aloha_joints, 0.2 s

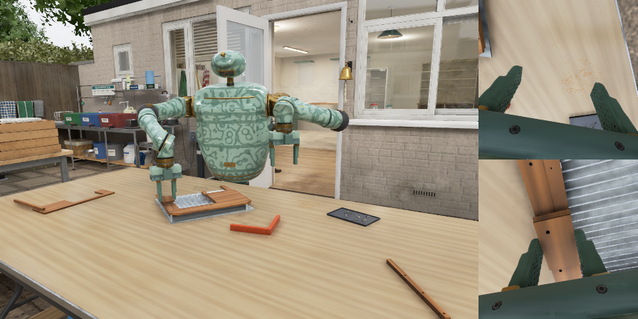R joints 99 15 -110 61 -106 84 -17, 614 -123 811, 0 0 -100, -61 79 0, 40. L joints 74 62 -58 120 129 -129 129, 441 299 921, 0 0 -100, -50 87 0, 86. Torso joints 253. Base. Camera 1721 428 1182, -95 -23 -19, -23 97 -2
[1.298, 1.087, -1.005, 2.086, 2.257, -2.249, 2.257, 0.78, 1.732, 0.261, -1.922, 1.062, -1.849, 1.469, -0.293, 0.36, 0.253, 0.000, 0.000, 0.000]

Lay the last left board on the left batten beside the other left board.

[1.298, 1.087, -1.005, 2.086, 2.257, -2.249, 2.258, 0.78, 1.724, 0.264, -1.923, 1.065, -1.853, 1.461, -0.280, 0.32, 0.253, 0.000, 0.000, 0.000]
